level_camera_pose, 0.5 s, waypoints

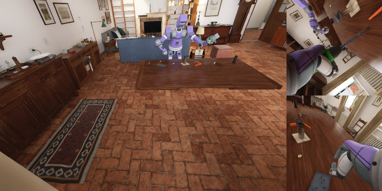R 308 624 1907, 15 98 11, 63 -1 -78, 5, tips 17 32 106, 18 61 108, 6 44 74, -10 40 66. L 941 466 1820, -23 14 -96, 96 -14 -25, 0, tips 16 -37 123, 18 -46 124, 6 -41 76, -10 -39 73. Base. Camera 1571, -3 59 81, 100 5 0
R577656727515598511563499422005t500500500i500500500m500500500r500500500 L735616705477514404596486475000t500500500i500500500m500500500r500500500 B500500500

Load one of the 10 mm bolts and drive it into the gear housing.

Rt500499500i500501500 L736616705477514404596486475000t505475489i505524486m500499496r500499493 B505449500
